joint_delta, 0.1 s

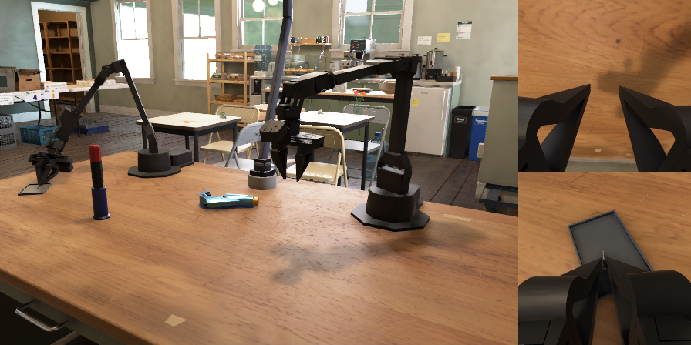R joints -44 17 124 71 44 56, 432 -642 17, 65 28 -71, 40 -92 0, 6. L joints 28 -2 103 0 79 28, 365 308 172, 1 -1 -100, 0 100 -1, 34. Camera 1244 776 450, -81 -52 -26, -54 84 0

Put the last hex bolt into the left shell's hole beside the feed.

R500483498482507522494
